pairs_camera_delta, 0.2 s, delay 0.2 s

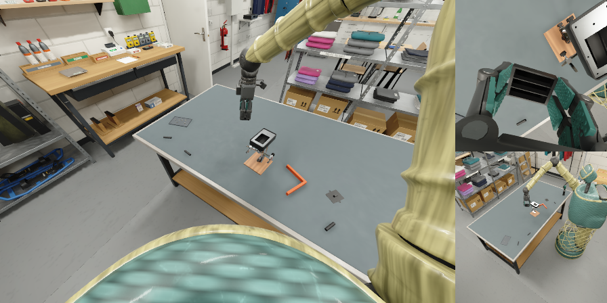R 86 -196 747, 0 66 75, -4 75 -66, 63. Base. Head 3 48. Camera 697, 0 -67 -74

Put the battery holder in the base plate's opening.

position x=+48 y=+55 z=-42 rotation rx=-0.8 ry=+16.6 rz=+18.0 grip=-8
